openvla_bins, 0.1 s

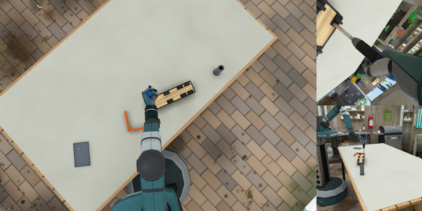R -9 -103 1189, 56 -75 36, -83 -47 30, 0, tips 36 63 103, 20 35 71, 5 36 69. Base. Camera 1386, 1 -11 -99

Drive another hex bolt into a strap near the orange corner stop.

128 128 129 128 128 128 0 128 128 128 128 128 128 128 128 128 128 128 128
